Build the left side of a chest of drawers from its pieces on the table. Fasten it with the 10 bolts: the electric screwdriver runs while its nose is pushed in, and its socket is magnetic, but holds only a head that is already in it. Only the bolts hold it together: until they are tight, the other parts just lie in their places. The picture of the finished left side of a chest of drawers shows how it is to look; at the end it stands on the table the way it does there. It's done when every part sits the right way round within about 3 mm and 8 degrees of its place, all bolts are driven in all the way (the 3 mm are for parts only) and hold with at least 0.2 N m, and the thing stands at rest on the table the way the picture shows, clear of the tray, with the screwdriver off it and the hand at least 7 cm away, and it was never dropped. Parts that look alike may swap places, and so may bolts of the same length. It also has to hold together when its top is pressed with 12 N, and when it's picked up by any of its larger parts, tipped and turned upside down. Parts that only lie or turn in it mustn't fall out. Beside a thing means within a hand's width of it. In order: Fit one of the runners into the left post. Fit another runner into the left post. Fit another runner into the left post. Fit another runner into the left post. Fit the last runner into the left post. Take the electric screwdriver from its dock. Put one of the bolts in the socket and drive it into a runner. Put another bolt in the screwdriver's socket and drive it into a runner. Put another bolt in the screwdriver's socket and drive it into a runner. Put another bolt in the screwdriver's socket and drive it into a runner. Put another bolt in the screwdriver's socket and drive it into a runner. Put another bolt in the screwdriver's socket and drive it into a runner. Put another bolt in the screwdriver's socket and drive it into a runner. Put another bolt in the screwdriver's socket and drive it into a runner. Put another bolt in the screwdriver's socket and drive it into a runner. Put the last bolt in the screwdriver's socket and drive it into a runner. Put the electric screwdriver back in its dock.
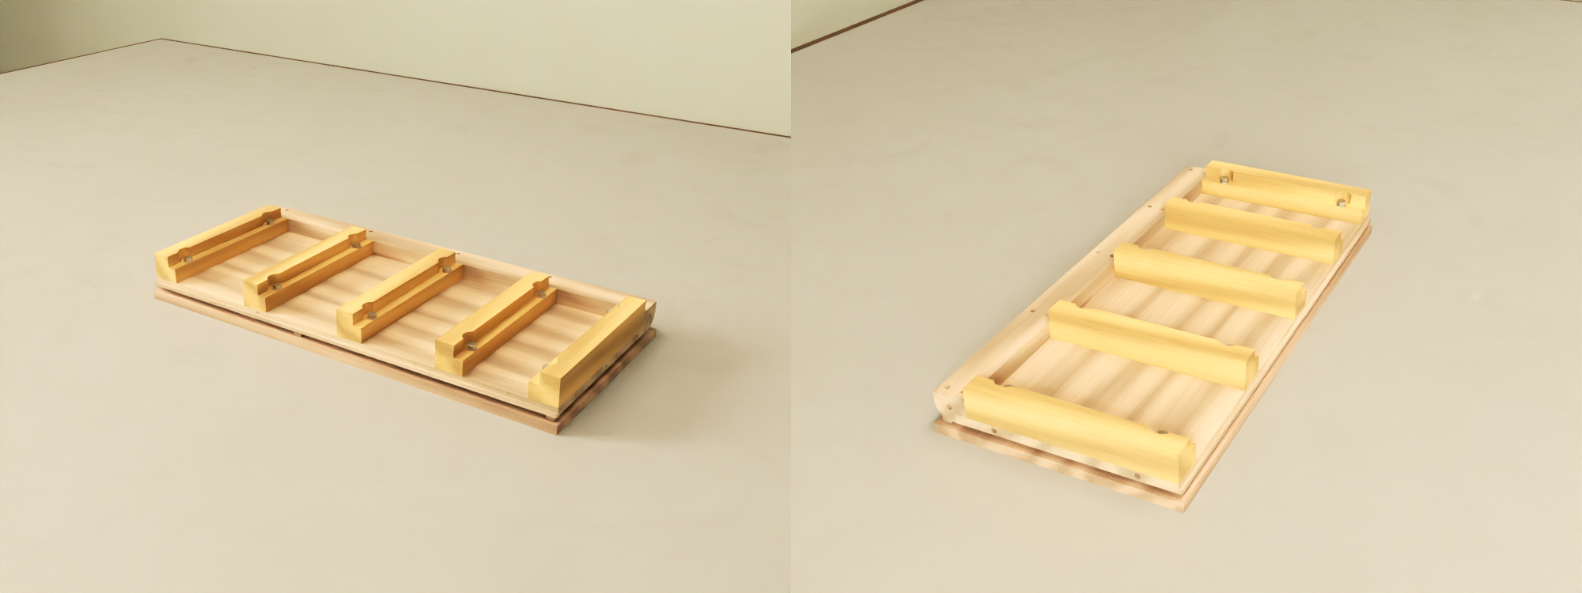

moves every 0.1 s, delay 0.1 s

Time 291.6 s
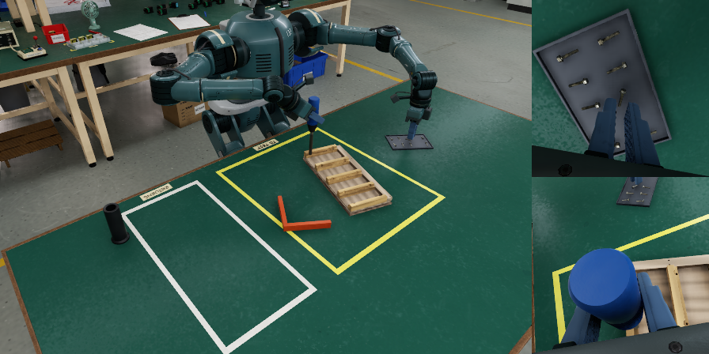C537 R542654536568564536547499412035e429616513 L631687564501600500552499585011e617622635

hold
hold
hold
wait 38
L500502500
L500505500499500500500
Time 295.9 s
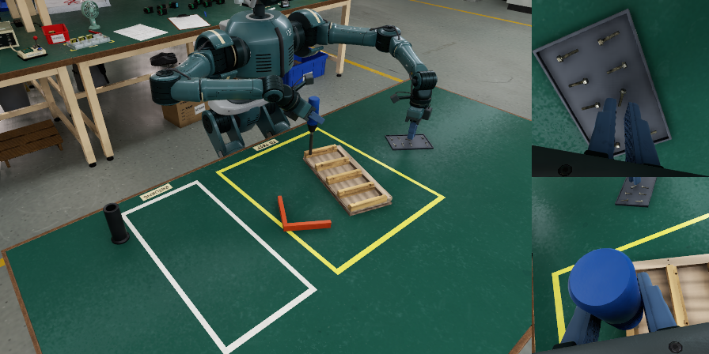C537 R542654536568564536547499412035e429616513 L631687564501600500552499585011e617622635

L500506500
L500506500
L499505499
L499504499
L500503500
